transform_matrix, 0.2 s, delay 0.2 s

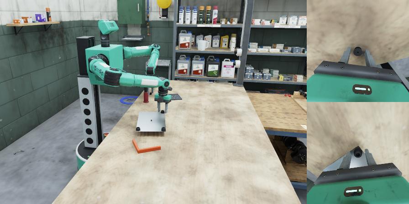R 592 -324 57, 0 0 -100, 97 -26 0, 44. L 393 183 21, 0 0 -100, -50 -87 0, 44. Base. Camera 854 -1918 720, -19 92 -35, 98 20 0
right matrix: 0.259 0.966 -0.004 0.592 0.966 -0.259 -0.005 -0.324 -0.005 -0.002 -1.000 0.057; gripper: 0.044
left matrix: 0.866 -0.501 -0.003 0.393 -0.501 -0.866 0.001 0.183 -0.003 0.001 -1.000 0.021; gripper: 0.044
base: 0.000 0.000 0.000

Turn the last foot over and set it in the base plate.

right matrix: 0.259 0.966 -0.003 0.592 0.966 -0.259 -0.005 -0.324 -0.005 -0.001 -1.000 0.057
left matrix: 0.865 -0.501 -0.004 0.392 -0.501 -0.865 0.001 0.183 -0.004 0.001 -1.000 0.019; gripper: 0.004
